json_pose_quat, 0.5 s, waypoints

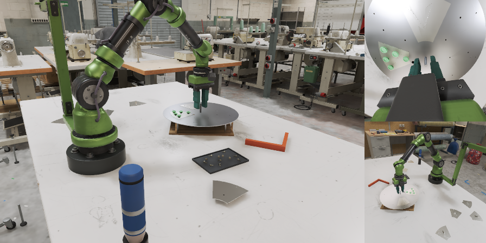R 453 91 83, 0 0 -100, 100 -1 0, 28. Camera -172 -743 401, 51 79 -35, 84 -54 1
{"arm": {"position": [0.453, 0.091, 0.083], "rotation": [0.000, 0.711, 0.703, 0.000], "gripper": 0.028}}

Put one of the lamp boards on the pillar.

{"arm": {"position": [0.429, 0.121, 0.113], "rotation": [0.000, 0.654, 0.756, -0.001]}}
